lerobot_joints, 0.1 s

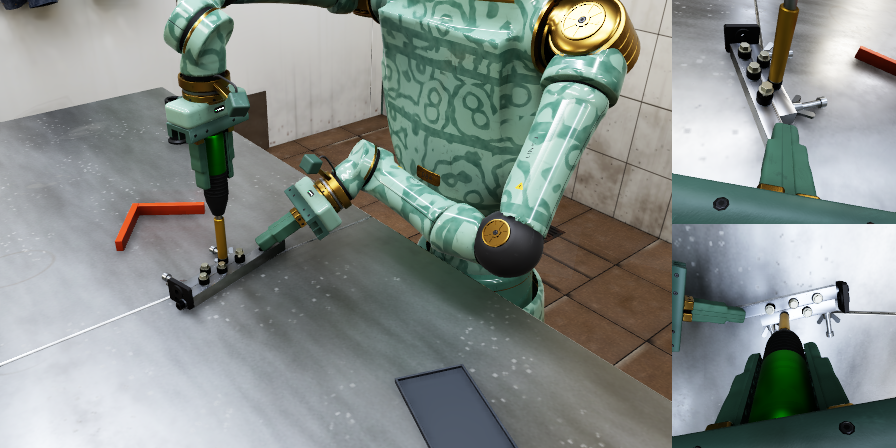R joints 111 12 -98 75 -113 105 104, 564 -38 179, 0 0 -100, 97 26 0, 36. L joints 55 16 -88 112 13 -97 -71, 487 -38 33, 85 -23 -48, -26 -96 0, 0. Torso joints 237. Base. Camera 951 760 613, -52 -68 -51, -79 61 0
{"right_j1.pos": 111.3, "right_j2.pos": 12.0, "right_j3.pos": -97.9, "right_j4.pos": 75.0, "right_j5.pos": -112.9, "right_j6.pos": 104.6, "right_j7.pos": 104.4, "right_grip.pos": 33, "left_j1.pos": 54.9, "left_j2.pos": 16.1, "left_j3.pos": -88.2, "left_j4.pos": 111.7, "left_j5.pos": 13.0, "left_j6.pos": -97.5, "left_j7.pos": -71.2, "left_grip.pos": 0, "t1.pos": 237.0, "forward.pos": 0.0, "left.pos": 0.0, "turn_left.pos": 0.0}

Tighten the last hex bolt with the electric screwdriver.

{"right_j1.pos": 113.1, "right_j2.pos": 11.7, "right_j3.pos": -99.6, "right_j4.pos": 74.9, "right_j5.pos": -110.5, "right_j6.pos": 103.7, "right_j7.pos": 104.5, "right_grip.pos": 24, "left_j1.pos": 54.9, "left_j2.pos": 16.0, "left_j3.pos": -87.8, "left_j4.pos": 111.9, "left_j5.pos": 14.4, "left_j6.pos": -98.0, "left_j7.pos": -71.7, "left_grip.pos": 0, "t1.pos": 232.8, "forward.pos": 0.1, "left.pos": 0.2, "turn_left.pos": 0.0}
